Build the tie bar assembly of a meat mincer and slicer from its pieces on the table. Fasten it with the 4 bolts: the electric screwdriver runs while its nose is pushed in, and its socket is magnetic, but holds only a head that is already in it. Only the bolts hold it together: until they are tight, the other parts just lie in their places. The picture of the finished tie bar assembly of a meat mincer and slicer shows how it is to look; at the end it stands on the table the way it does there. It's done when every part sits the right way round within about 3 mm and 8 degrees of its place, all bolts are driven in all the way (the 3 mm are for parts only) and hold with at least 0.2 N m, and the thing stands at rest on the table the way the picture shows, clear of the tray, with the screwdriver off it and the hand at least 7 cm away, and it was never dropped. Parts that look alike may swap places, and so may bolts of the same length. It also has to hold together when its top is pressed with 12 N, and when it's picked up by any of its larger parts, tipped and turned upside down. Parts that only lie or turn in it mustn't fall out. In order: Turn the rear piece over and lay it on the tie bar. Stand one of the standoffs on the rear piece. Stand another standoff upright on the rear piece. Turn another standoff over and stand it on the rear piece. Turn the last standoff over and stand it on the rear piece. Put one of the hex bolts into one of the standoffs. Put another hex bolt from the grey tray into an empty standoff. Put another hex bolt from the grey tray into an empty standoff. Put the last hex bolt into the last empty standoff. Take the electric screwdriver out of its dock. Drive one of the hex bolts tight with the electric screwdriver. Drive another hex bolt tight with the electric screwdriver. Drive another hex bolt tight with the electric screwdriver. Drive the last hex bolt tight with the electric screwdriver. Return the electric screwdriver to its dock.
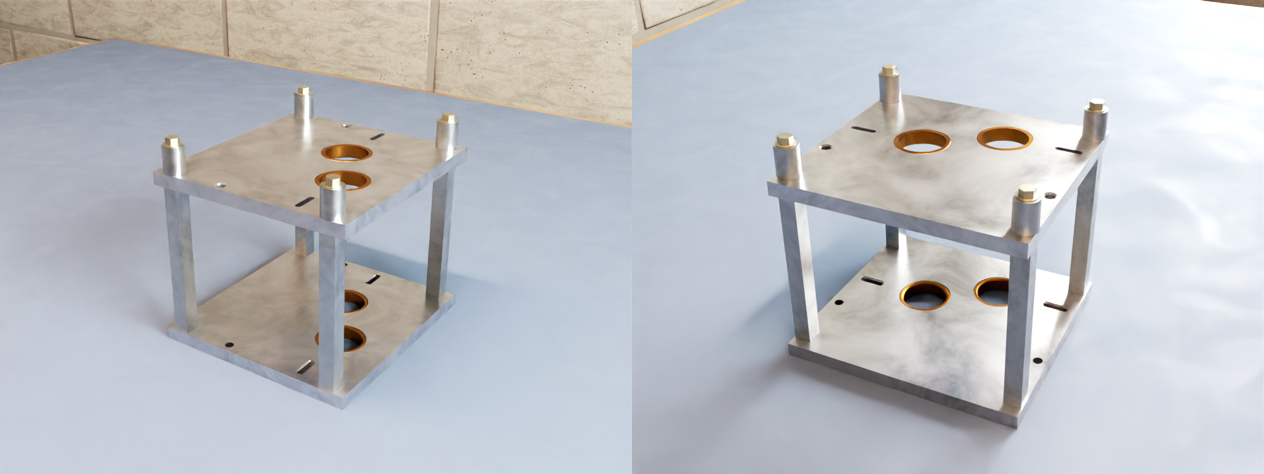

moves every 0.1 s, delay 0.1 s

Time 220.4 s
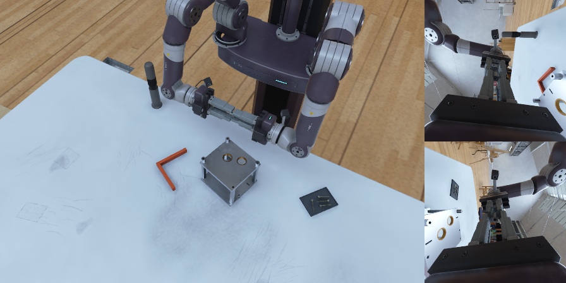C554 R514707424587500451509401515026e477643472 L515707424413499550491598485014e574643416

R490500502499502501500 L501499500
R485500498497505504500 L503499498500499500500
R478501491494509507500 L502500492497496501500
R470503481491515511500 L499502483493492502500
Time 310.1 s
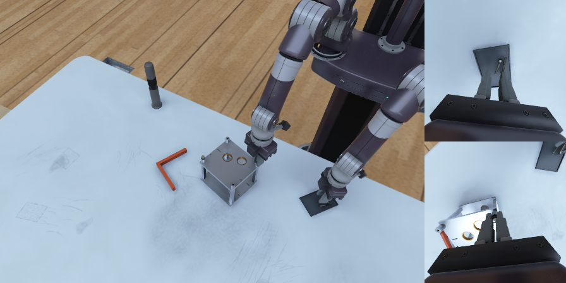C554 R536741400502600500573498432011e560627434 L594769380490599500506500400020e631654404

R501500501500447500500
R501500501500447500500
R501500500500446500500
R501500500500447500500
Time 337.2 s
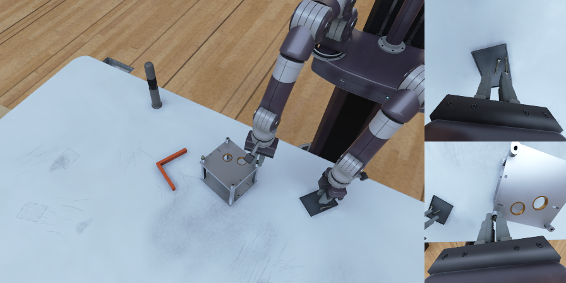C554 R536741400500600501406499534011e560626433 L594769380490599500498500400020e632654403

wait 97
L501499500500500500497
L501501500
L501503500500501500497
L501504500
L501504500500501500496
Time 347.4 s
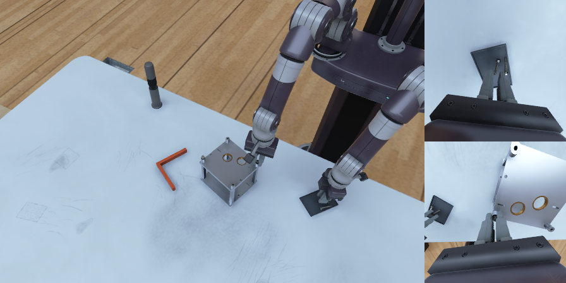C554 R536741400500600501406499534011e560626433 L594770380490599501497500400014e631655403

L501504500
L500505500
L500505500
L501504500
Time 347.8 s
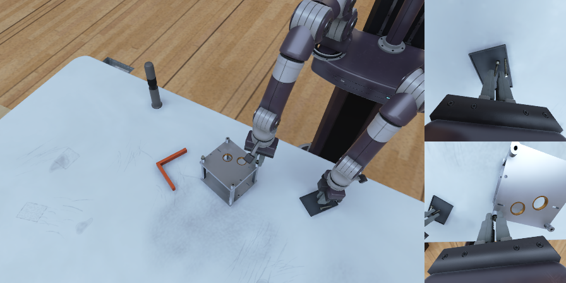C554 R536741400500600501406499534011e560626433 L594772380490599501497500400010e631657403

L501503500
L501503500
L501503500
L501503500
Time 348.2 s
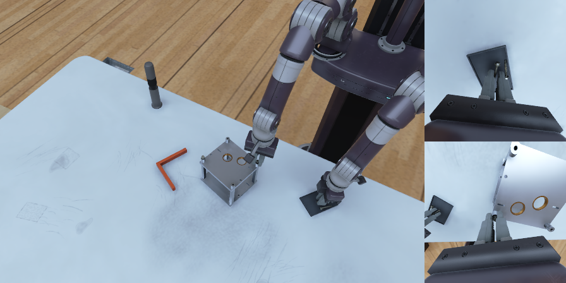C554 R536741400500600501406499534011e560626433 L594774380490599501497500400010e631658402

L501503500
L501503501
L501502501
L501501501
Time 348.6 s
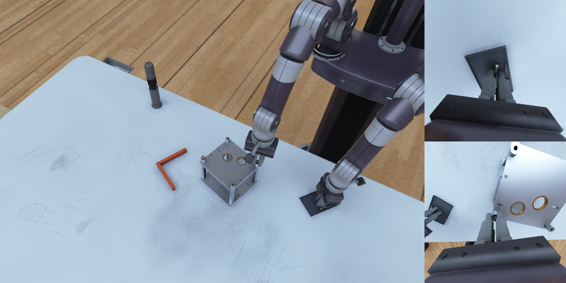C554 R536741400500600501406499534011e560626433 L594776379490599501497500400010e631660402

L501499501
hold
L501499500
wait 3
L501499501500500500490
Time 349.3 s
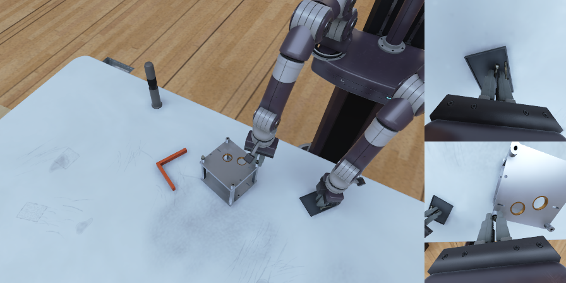C554 R536741400500600501406499534011e560626433 L594776379490599501497500400010e631660402

hold
hold
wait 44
L500496500
R501500501 L500492500500499501500
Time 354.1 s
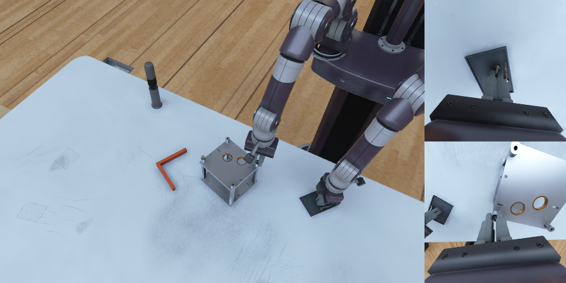C554 R536741400500600501406499534011e560626433 L594776379490599501497500400004e630660402

L501486501501497501500
L502482502503493500500
L501479501505486500500
R501501500 L502478500507479500500
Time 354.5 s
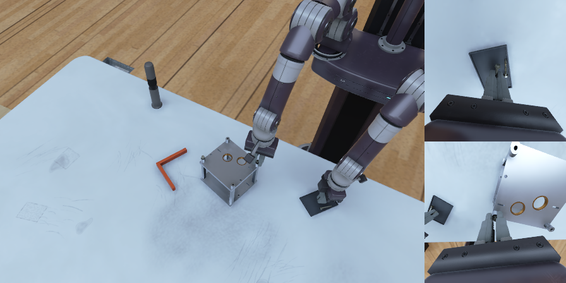C554 R536741400500600501406499534011e560627433 L594771380489599502502502400004e632655402

L502479501509473500500
R501501500500500500514 L502480500511468500500
R501501501500500500511 L503480499512465500500
L504479499513465500500
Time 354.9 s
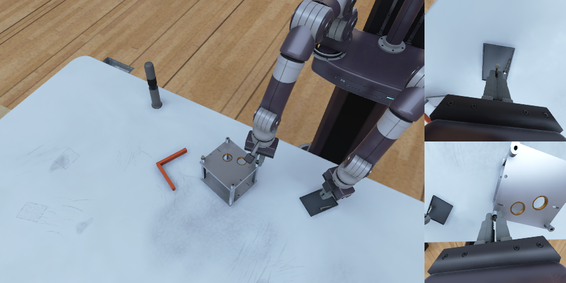C554 R536741400500600501406499535018e560627432 L595762380486599509540514409004e634649400

L505478499513465500500
L506477499513466500500
L505476499513465500500
L504477499514466500500
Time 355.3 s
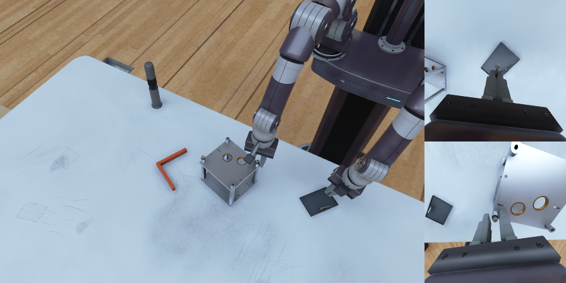C554 R536741400500600501406499534022e560627432 L596753379479596519579528446004e639641398

L504477499514466501500
R500498500 L504477499514466501500
R501494500 L504478499514467501500
R501489500499499500500 L503480499515466502500
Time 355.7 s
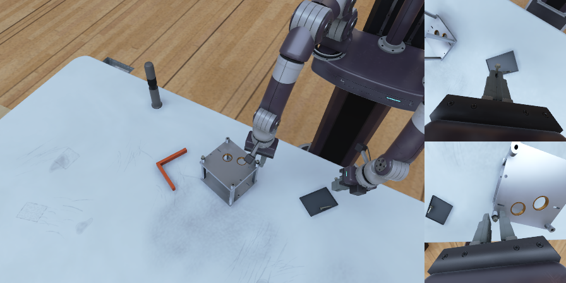C554 R536741400500600501406499534022e560626433 L598742378465591524594535506004e646633396

R503483500499495499500 L502483499516467502500
R505478500499490497500 L500485499516468502500
R508475499498483495500 L498489499516468503500
R511474498497476493500 L497493500516470503500e509502502
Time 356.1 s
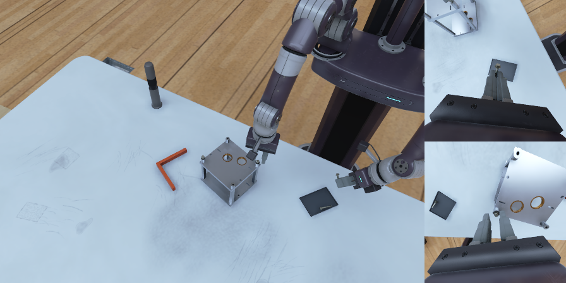C554 R537733399502600500403503524022e562620436 L598735377450584523577530557004e650629396

R516476497495469492500 L496496500514475503500
R520480496493464491500 L495499501511481503500
R522482494491462492500 L495501501507488502500
R524484493489462492500 L497503501504493501500
